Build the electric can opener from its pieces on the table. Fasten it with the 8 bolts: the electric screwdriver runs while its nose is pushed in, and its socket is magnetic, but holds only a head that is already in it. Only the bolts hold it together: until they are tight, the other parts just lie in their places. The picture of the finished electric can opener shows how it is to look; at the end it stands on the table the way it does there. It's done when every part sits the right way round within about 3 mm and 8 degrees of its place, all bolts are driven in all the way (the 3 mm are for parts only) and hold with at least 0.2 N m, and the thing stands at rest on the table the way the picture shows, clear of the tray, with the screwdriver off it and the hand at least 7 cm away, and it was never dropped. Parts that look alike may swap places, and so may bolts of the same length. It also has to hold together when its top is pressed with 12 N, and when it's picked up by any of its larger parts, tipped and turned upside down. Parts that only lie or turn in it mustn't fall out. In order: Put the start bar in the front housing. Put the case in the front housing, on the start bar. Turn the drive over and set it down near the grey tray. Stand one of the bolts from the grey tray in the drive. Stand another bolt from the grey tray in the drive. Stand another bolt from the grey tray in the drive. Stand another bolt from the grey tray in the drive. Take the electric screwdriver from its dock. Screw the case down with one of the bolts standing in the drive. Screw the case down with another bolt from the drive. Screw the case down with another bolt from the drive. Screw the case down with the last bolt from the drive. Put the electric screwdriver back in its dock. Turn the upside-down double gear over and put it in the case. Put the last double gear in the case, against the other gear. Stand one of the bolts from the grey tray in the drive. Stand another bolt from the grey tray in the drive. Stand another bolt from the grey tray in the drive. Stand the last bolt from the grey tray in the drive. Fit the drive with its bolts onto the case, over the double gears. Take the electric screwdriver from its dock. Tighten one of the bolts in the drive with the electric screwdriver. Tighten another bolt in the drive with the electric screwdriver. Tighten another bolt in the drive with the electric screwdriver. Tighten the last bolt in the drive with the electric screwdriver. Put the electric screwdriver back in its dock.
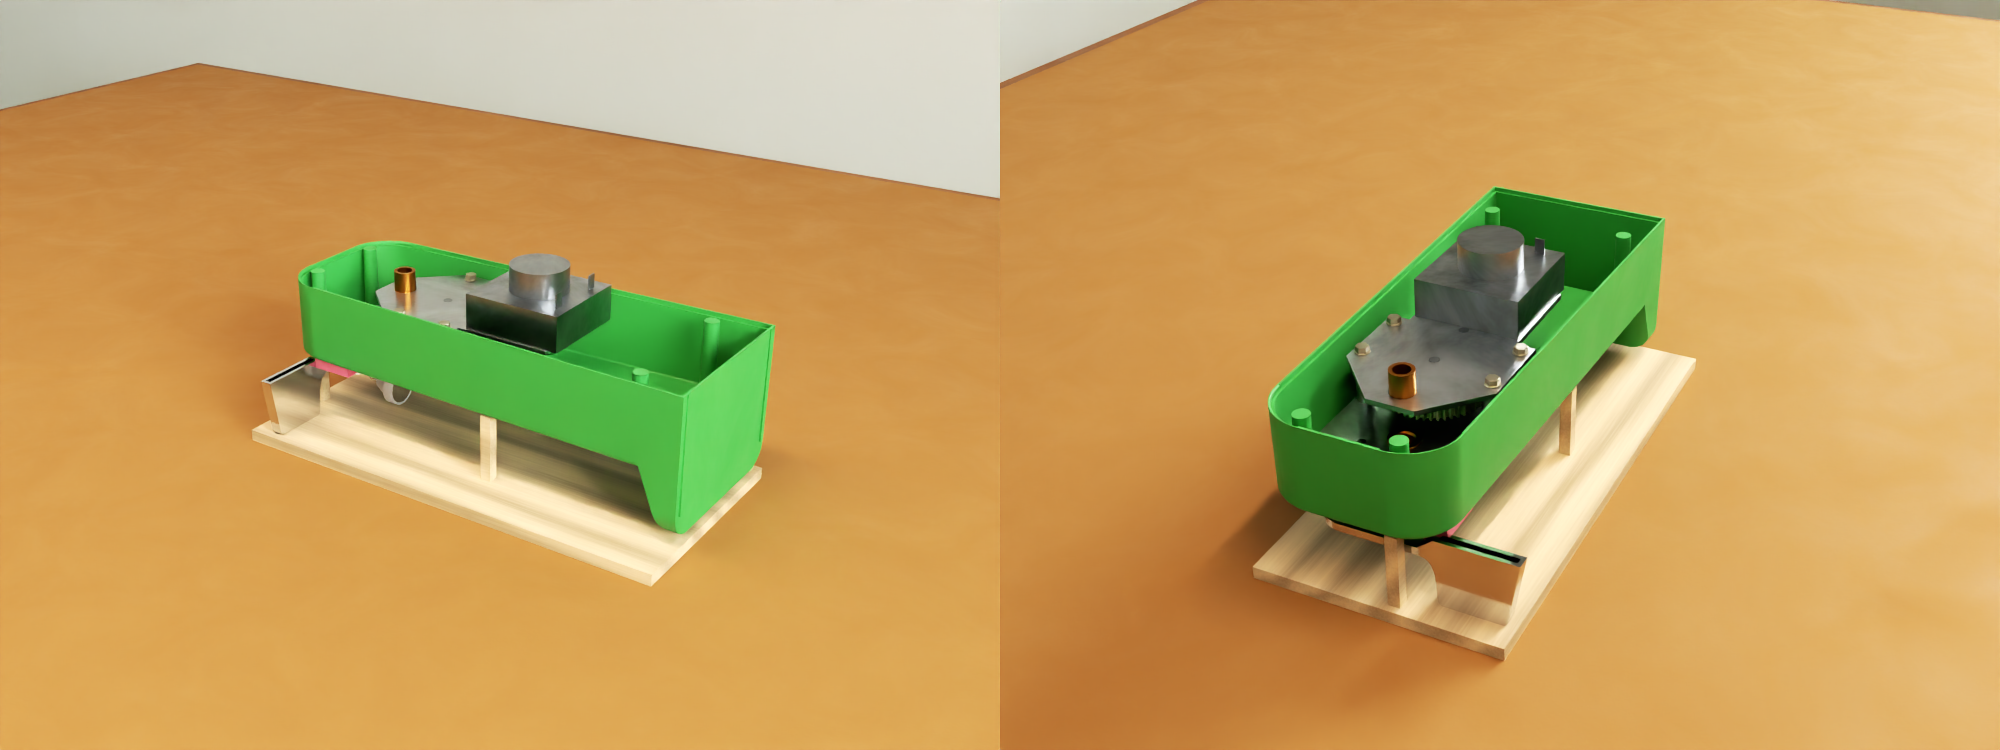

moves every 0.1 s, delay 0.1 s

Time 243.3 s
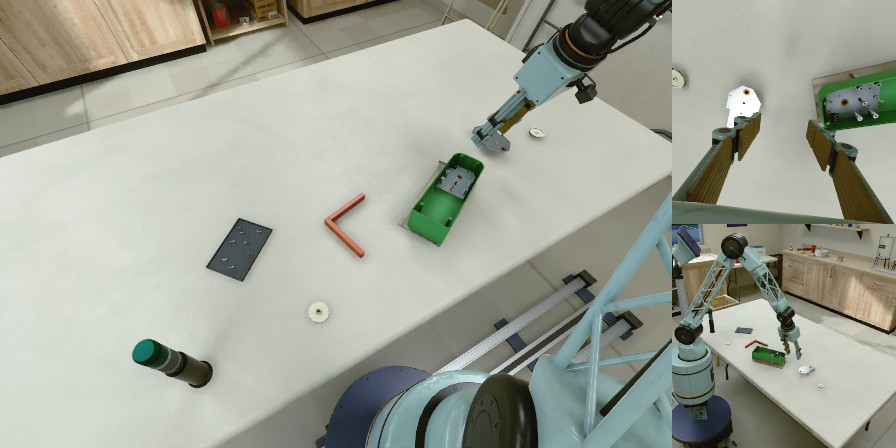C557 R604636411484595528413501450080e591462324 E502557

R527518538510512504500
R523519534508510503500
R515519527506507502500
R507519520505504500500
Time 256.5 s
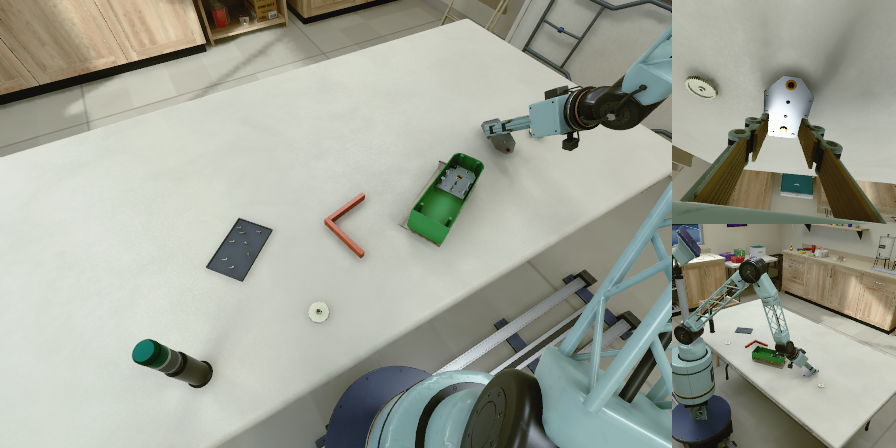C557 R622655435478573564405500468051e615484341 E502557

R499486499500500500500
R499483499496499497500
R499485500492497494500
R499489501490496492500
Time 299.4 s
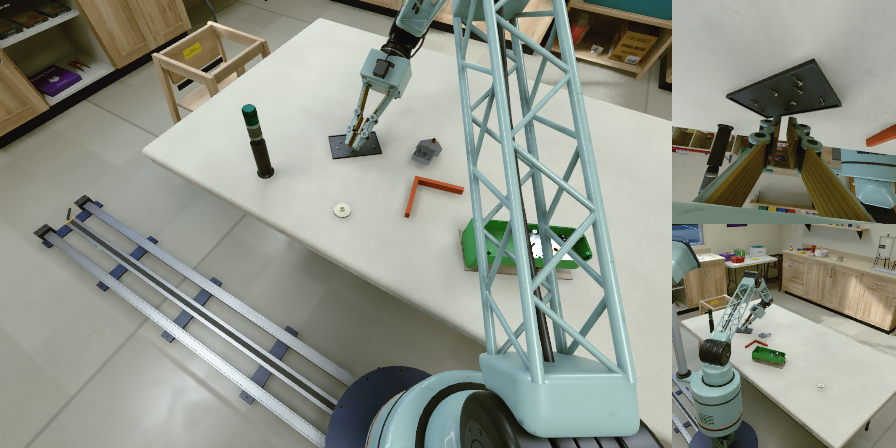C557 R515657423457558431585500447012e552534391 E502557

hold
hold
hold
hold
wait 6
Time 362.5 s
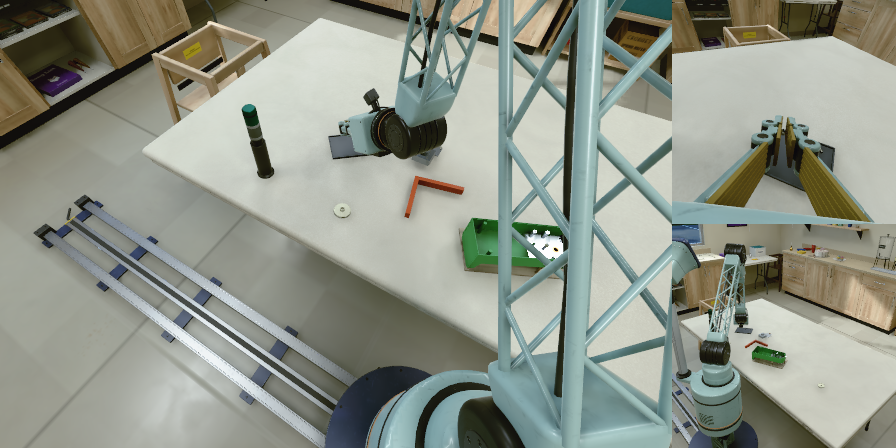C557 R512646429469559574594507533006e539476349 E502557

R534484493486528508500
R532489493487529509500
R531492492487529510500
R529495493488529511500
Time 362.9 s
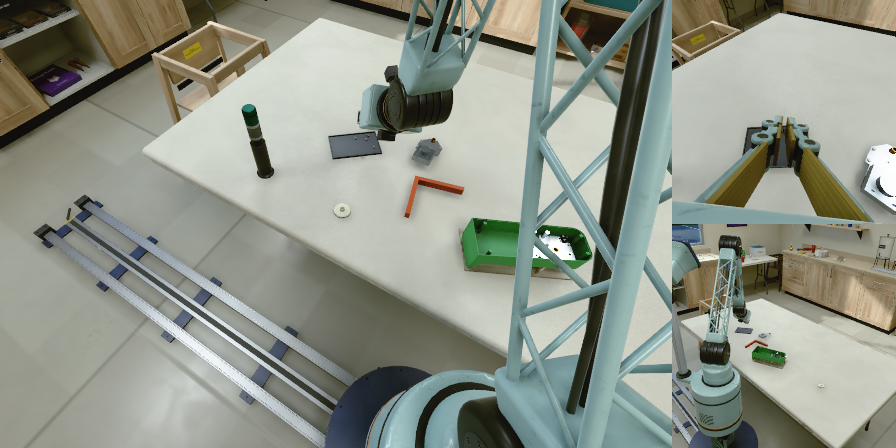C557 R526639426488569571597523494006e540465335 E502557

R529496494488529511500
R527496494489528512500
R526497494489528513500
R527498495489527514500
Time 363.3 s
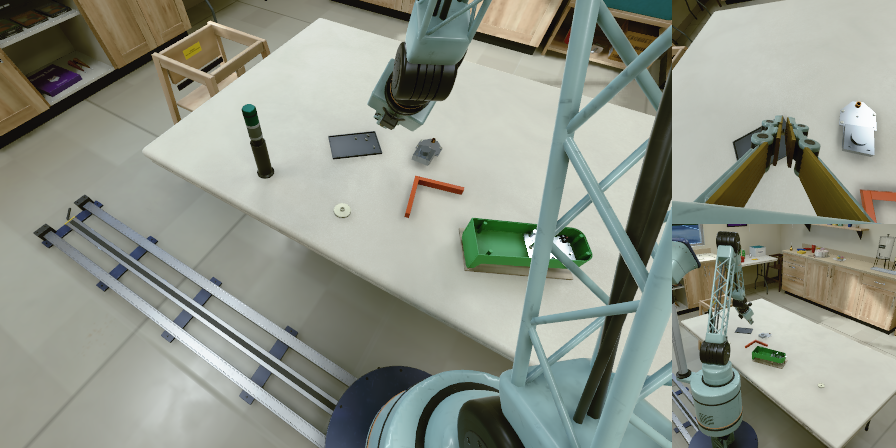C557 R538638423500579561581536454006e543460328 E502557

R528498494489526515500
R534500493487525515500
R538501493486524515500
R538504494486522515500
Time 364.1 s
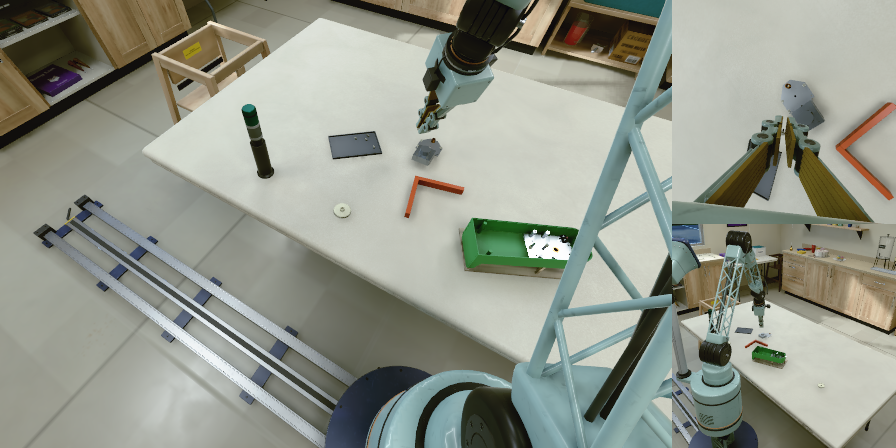C557 R564639418494595530515531406006e564461329 E502557

R525508496490526515500
R523509496490526515500
R522512497490525516500
R521516499491523515500
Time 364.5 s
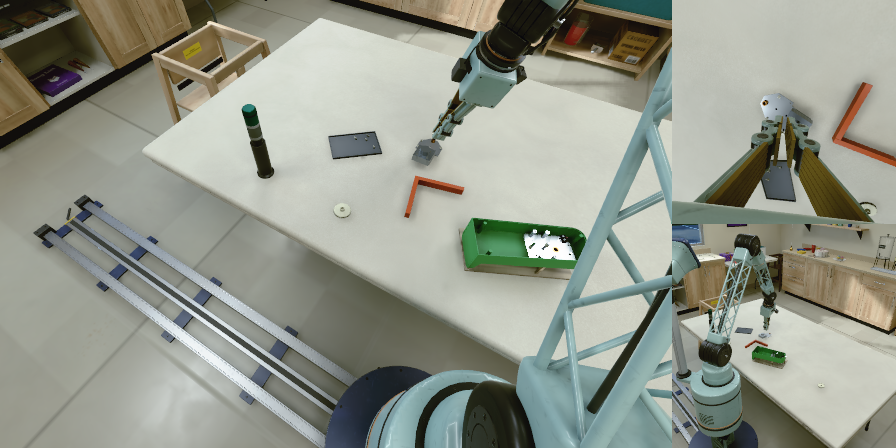C557 R574643416482596521473515405006e576466334 E502557

R518519498491521515500
R511522500493515511500
R505524501495508506500
R498521501497502502500
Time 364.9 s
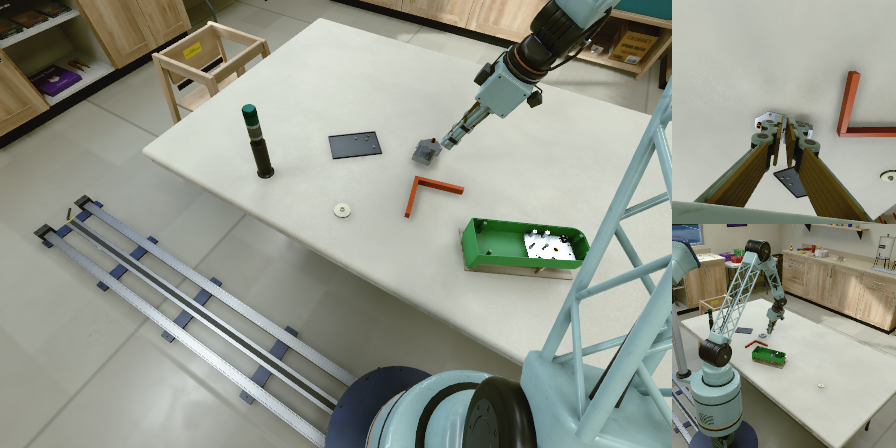C557 R580650415470594516449498414006e585472340 E502557

R497516501498500501500
R498509500
hold
hold
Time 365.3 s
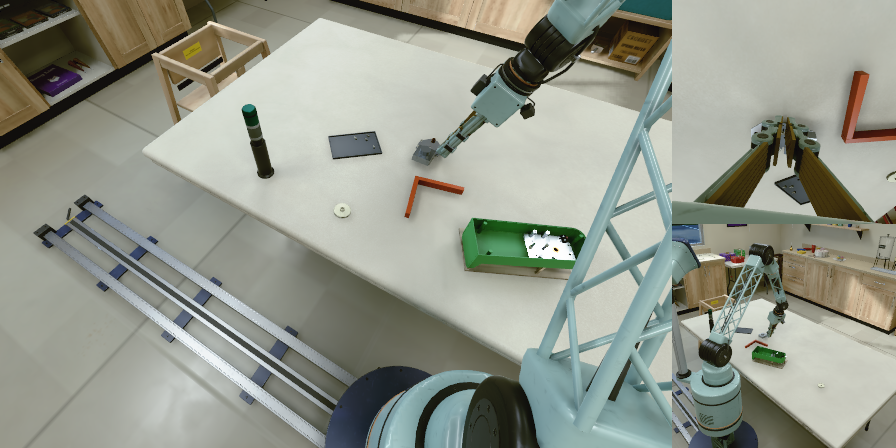C557 R579657416467594513448494415006e588477346 E502557

R500500500
hold
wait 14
R500501500
R501502500
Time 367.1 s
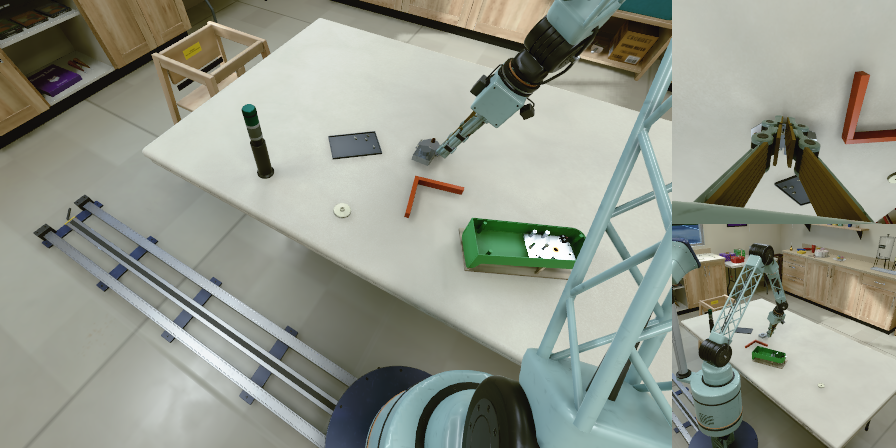C557 R580657416468594513448494415006e588477346 E502557

R501503499
R501503499
R500504500
R501504500
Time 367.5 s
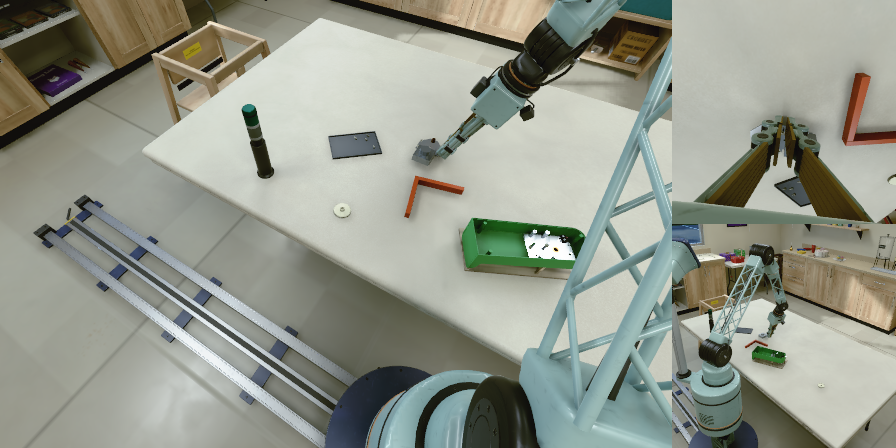C557 R580658416468594513448494415006e588478347 E502557

R500504500
R499503501
R497503502
R499501499
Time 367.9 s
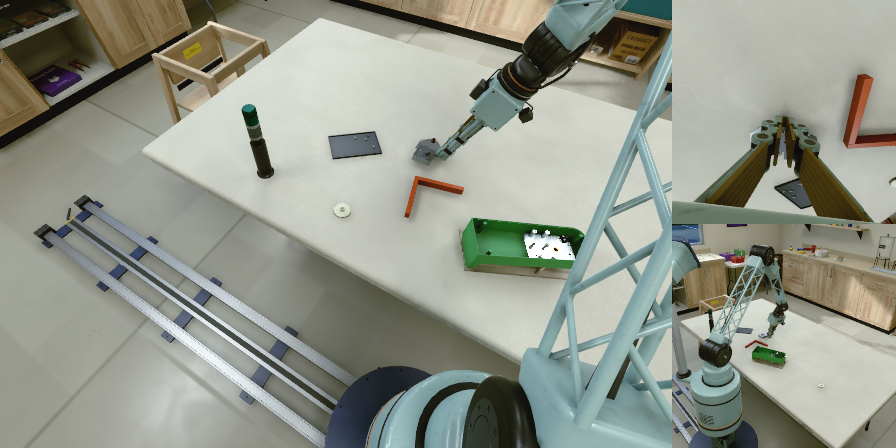C557 R580660416468594513448494415006e588479348 E502557

R500500498
R501500500
R500501503
R500500501
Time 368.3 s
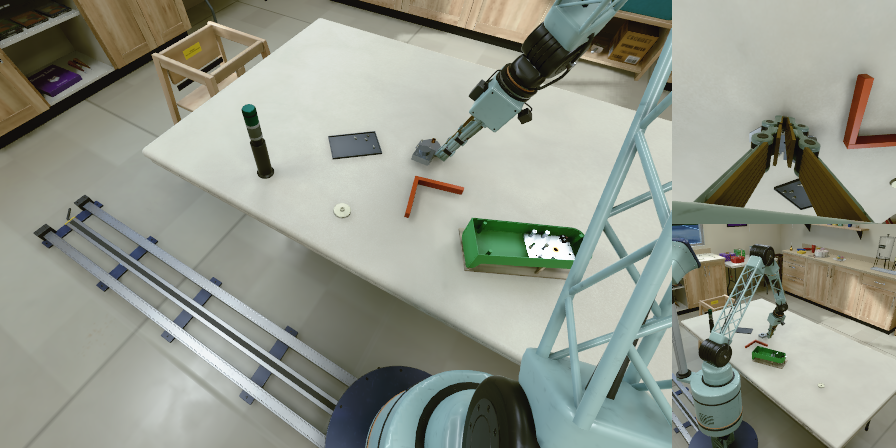C557 R580660416468594513448494415006e588479348 E502557

R499500498
R501500499
R502500501
R500500501
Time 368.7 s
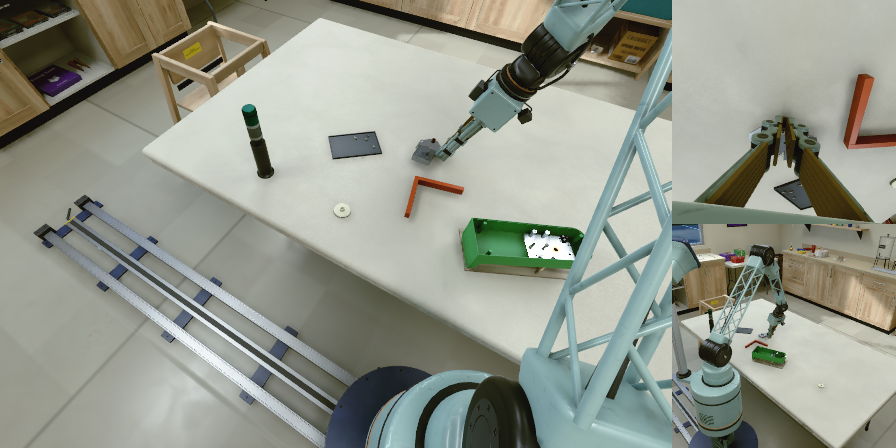C557 R580660416468594513448494415006e588479348 E502557

R498500500
hold
R500500500
hold
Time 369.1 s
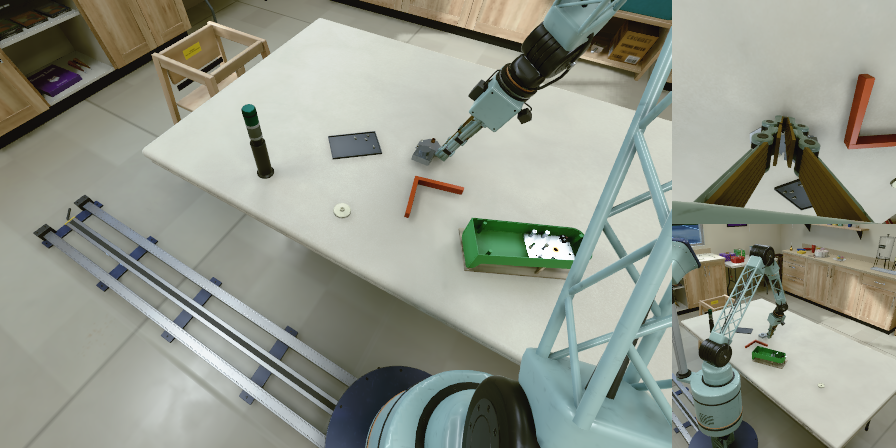C557 R580660416468594513448494415006e588479348 E502557

hold
hold
hold
hold
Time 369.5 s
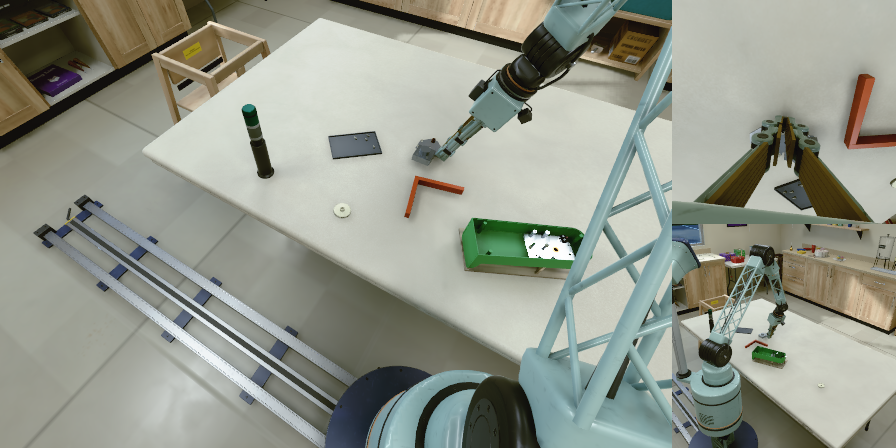C557 R580660416468594513448494415006e588479348 E502557

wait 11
R500501500500500500505
hold
hold
R500500500
hold
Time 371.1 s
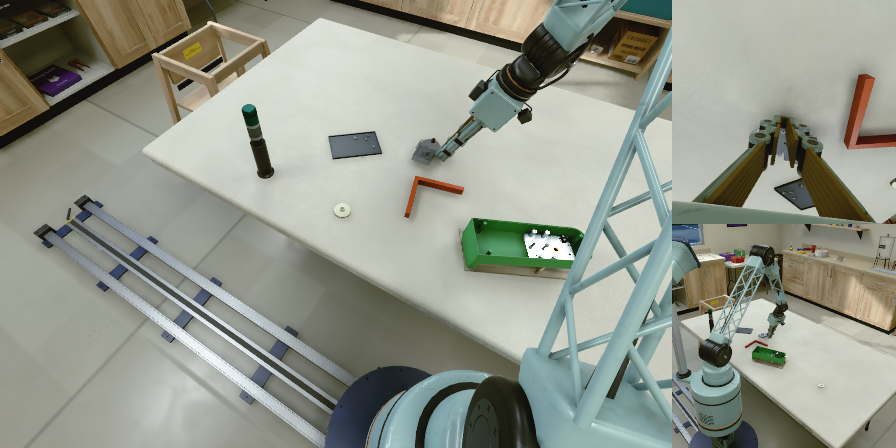C557 R580660416468594513448494415011e588479348 E502557

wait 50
R501500500
R502495500
R504488498
R506479496
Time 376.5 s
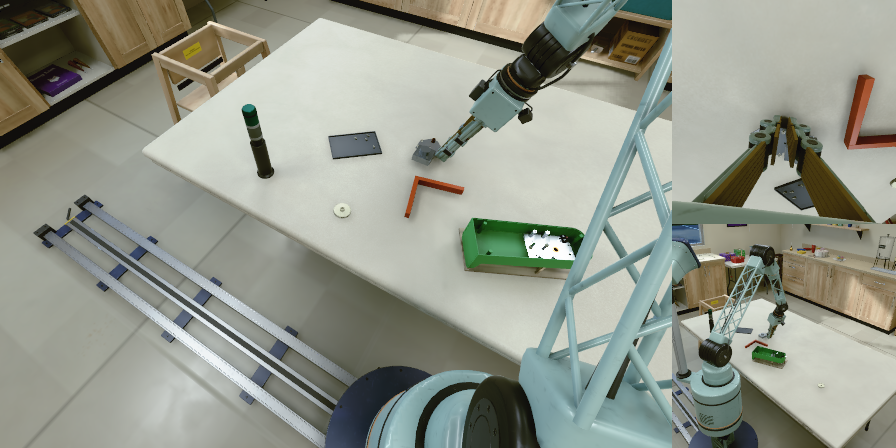C557 R580659416468594513448494415011e588478346 E502557

R508473494
R506468495499500500500
R503467497
R497472501
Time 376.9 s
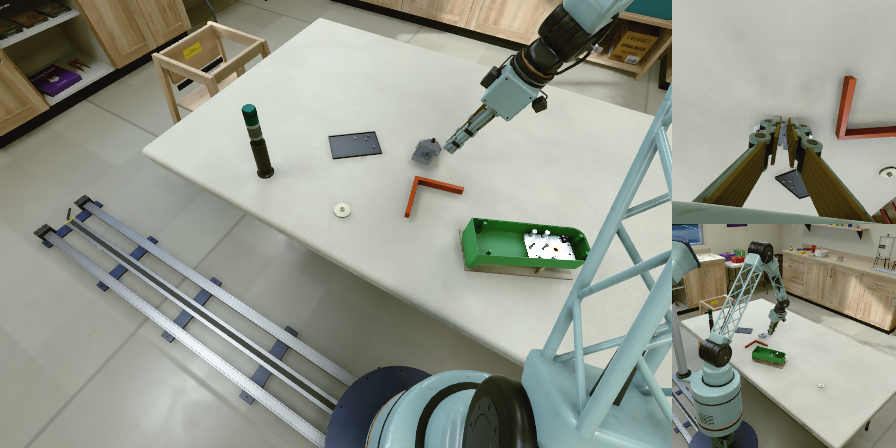C557 R583647414468594514448495415011e587470338 E502557

R494479503
R493486504
R496491503499500501500
R498495501
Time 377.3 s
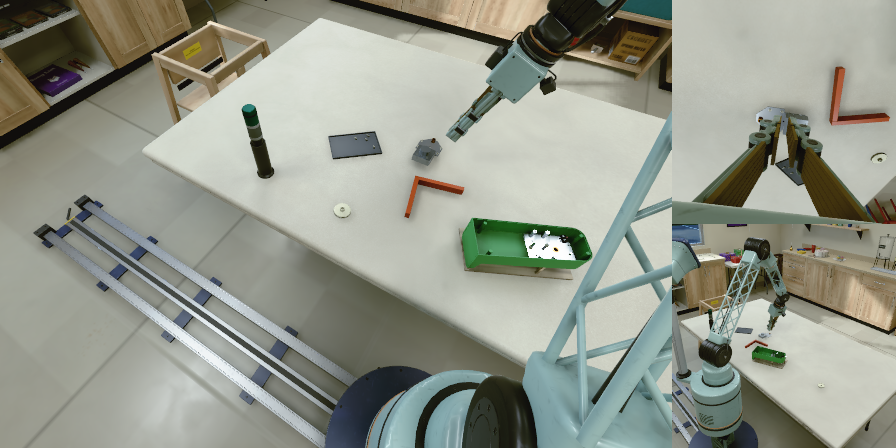C557 R581639415468594513448494415011e585467334 E502557

hold
hold
hold
hold
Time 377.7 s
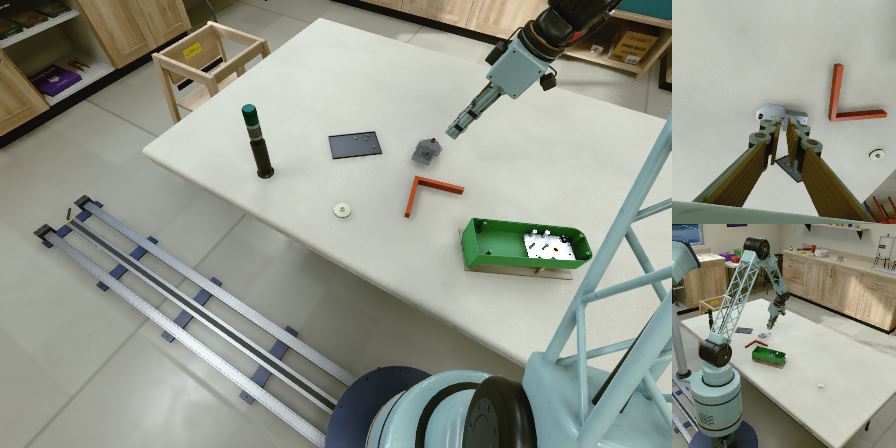C557 R581638415467594513448493415011e585467334 E502557

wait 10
B499499501
B497494509
B492485522
B485474538
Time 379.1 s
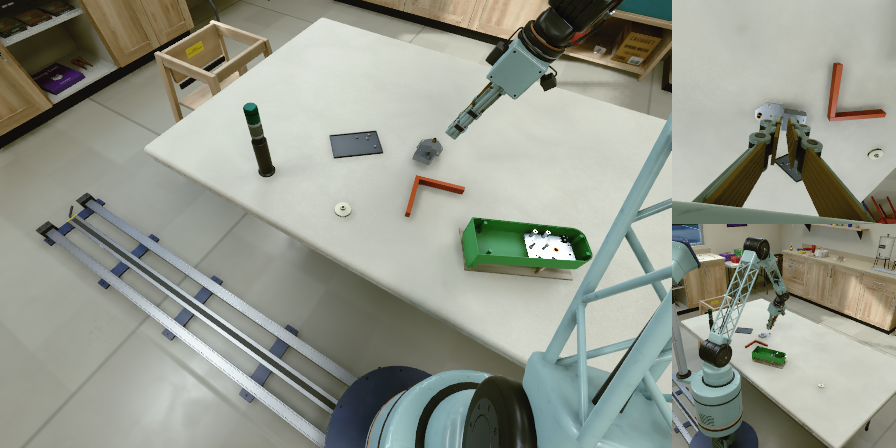C557 R581638415467594512448493415011e585467334 E502557

B478464552
B473456563
B467452571
B462450576
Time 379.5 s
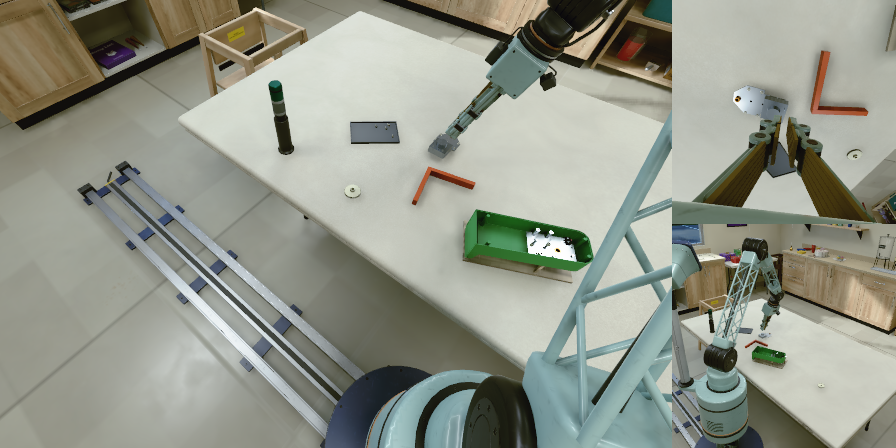C557 R580638415468594512448493415011e584467334 E502557

B459452578
B458456575
B460461570
B464468560
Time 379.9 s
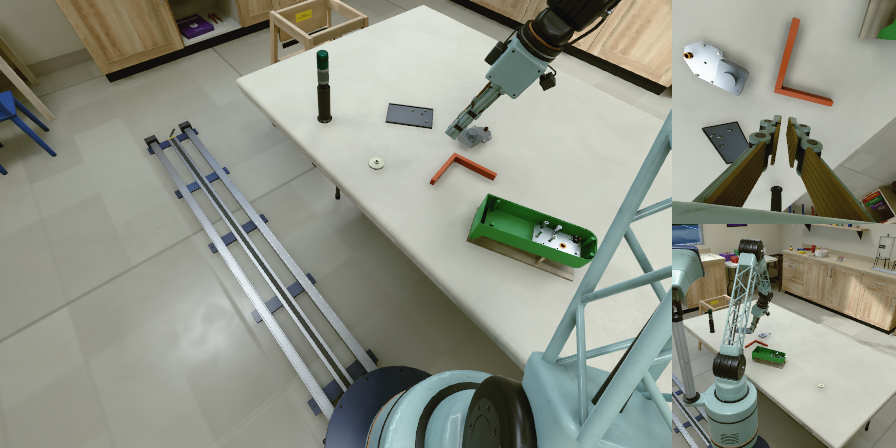C557 R580638415468594512448493415011e584467334 E503557

B469477549
B478485534
B488492519
hold
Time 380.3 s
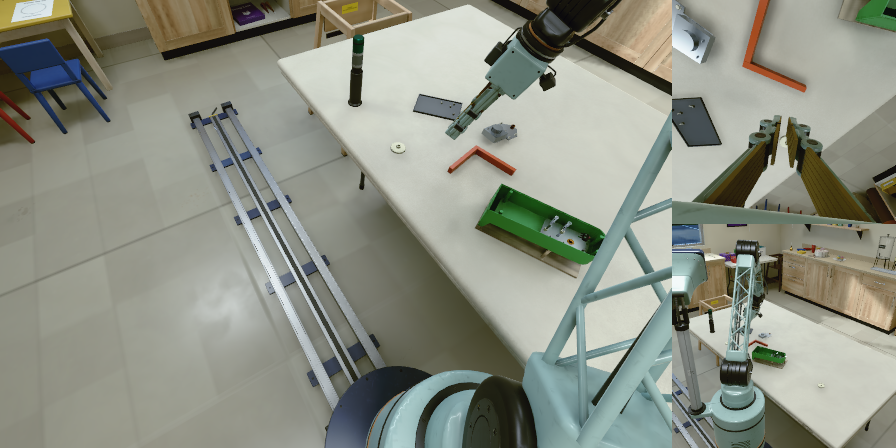C557 R580638415468594513448494415011e584467334 E502557

hold
hold
hold
hold
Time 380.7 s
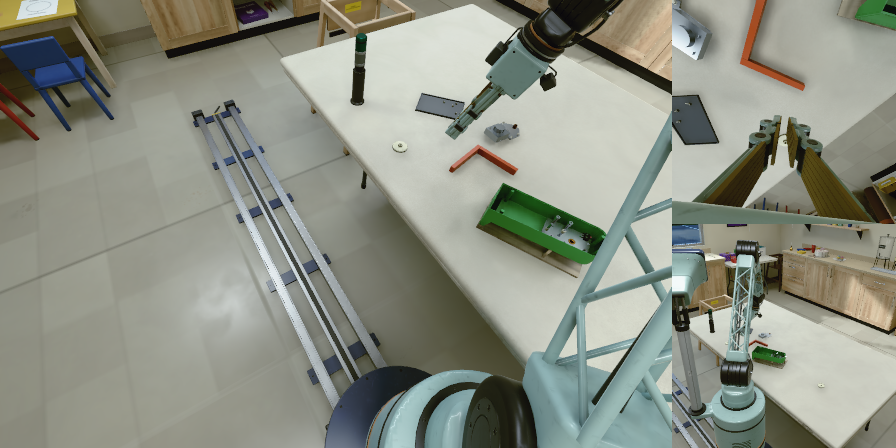C557 R581638415467594513448493415011e585467334 E502557

hold
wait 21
R497496503
R494490508500499500540
R487482515500496499500
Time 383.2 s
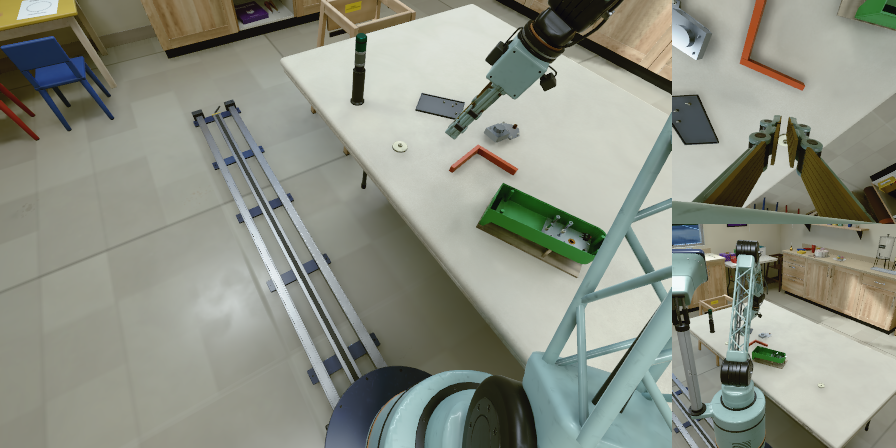C557 R580637416467594513448493415011e584467334 E502557

R481477521501492498500
R474473526501487496500
R471471530501484496500
R471471533502482496500
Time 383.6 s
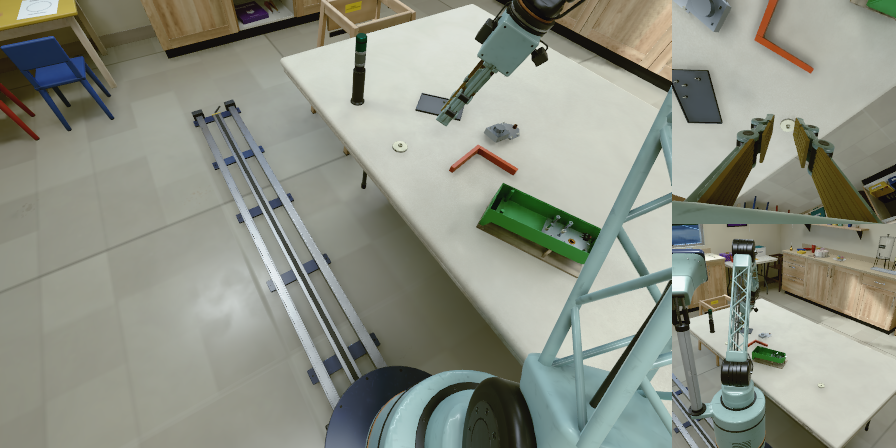C557 R571627425470595509460496409050e575466335 E502557

R473474533502482496500
R474476532503482496500
R474477531502481496500
R475477529502481496500
